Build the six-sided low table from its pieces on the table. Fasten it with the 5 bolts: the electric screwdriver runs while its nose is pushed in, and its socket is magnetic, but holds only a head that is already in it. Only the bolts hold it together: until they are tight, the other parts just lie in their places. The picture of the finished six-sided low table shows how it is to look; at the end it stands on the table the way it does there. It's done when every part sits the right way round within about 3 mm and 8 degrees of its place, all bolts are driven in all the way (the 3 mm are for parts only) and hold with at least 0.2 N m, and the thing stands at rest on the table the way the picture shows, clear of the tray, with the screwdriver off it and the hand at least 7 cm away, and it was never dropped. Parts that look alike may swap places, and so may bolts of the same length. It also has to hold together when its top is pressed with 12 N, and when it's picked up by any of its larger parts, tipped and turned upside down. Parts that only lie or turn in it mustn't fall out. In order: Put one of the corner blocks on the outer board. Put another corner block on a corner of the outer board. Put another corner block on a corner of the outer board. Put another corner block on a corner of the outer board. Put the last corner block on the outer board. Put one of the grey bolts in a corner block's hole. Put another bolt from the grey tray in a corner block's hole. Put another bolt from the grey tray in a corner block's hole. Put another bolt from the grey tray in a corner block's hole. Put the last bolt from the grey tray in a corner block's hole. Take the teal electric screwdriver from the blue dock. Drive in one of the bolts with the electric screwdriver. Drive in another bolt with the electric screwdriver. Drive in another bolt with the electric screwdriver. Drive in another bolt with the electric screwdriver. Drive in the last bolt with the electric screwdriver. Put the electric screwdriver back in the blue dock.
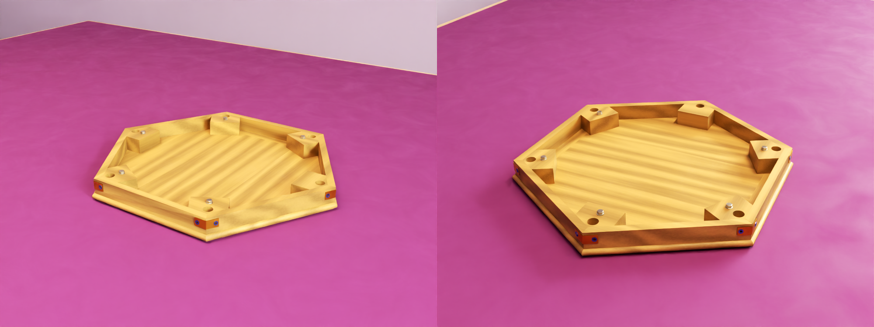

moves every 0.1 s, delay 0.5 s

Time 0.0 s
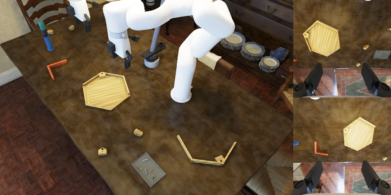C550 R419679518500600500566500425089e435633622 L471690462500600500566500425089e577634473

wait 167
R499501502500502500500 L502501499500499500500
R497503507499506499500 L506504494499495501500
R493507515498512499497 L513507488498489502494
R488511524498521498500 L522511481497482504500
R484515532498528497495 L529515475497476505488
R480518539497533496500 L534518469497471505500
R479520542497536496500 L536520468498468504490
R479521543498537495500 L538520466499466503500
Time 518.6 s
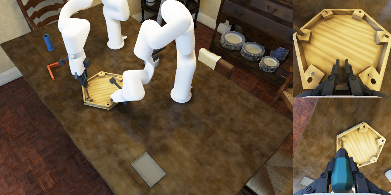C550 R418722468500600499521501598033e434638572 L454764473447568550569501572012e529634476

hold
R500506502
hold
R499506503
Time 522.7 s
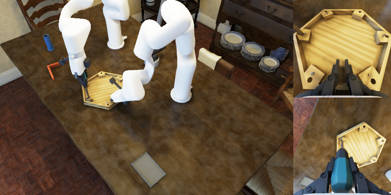C550 R418722468500600498521502598033e436638572 L454764473447568550569501572012e529634476

R499506501
hold
R500506501
R500506500
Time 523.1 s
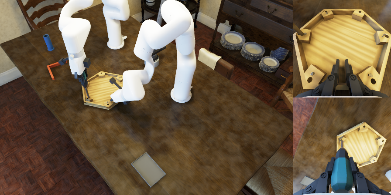C550 R418722468500600498521502598033e436638572 L454764473447568550569501572012e529634476

hold
R500506501
R500505503
hold
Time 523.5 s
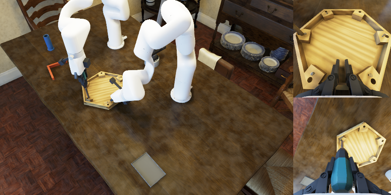C550 R418722468500600499521501598033e436638572 L454764473447568550569501572012e529634476

hold
R500506501
hold
hold
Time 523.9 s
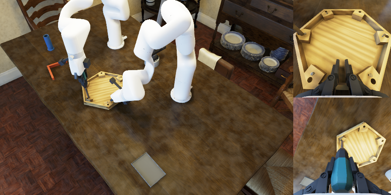C550 R418722468500600499521501598033e436638571 L454764473447568550569501572012e529634476

hold
hold
R500506502
hold
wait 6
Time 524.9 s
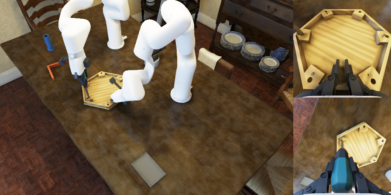C550 R418722468500600498521502598033e436638572 L454764473447568550569501572012e529634476

hold
hold
hold
hold
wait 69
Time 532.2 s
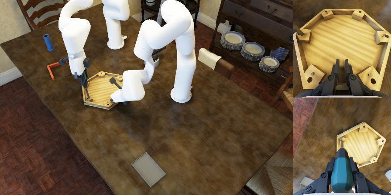C550 R418722468500600498521502598033e436638572 L454764473447568550569501572012e529634476

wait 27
R500505501
R500504502
R500502502
R500502502
R500501501
R500501501
R500500501
R500499501
R500499500
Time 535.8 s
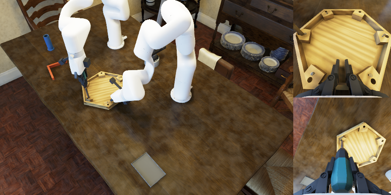C550 R418721468500600498521502598033e436638572 L454764473447568550569501572012e529634476

R500499499
R500498498
R500498498
R499498497
R499498497
R499496497
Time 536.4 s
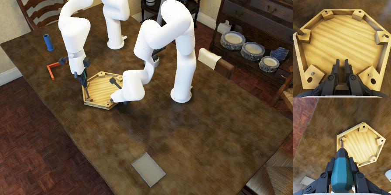C550 R418721468500600498521502598033e436638572 L454764473447568550569500572012e529634476

R499493497
R499489498
R500487500
R500486500
